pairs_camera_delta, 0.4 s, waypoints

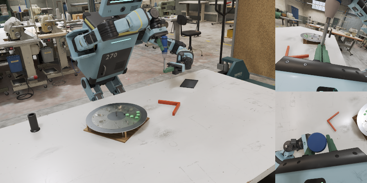R 161 -259 1456, 38 93 -1, -74 30 -60, 34. L 174 -128 1519, -74 30 -60, -67 -25 70, 2. Base. Camera 645, -6 -92 -39

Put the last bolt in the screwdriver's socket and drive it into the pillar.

R: position x=+0 y=-2 z=+0 rotation rx=+0.1 ry=+0.2 rz=-0.6 grip=-34 | L: position x=-1 y=+1 z=+1 rotation rx=-0.1 ry=+0.2 rz=-0.4 grip=+14 | base forward=+0 left=+0 turn_left=+0.0
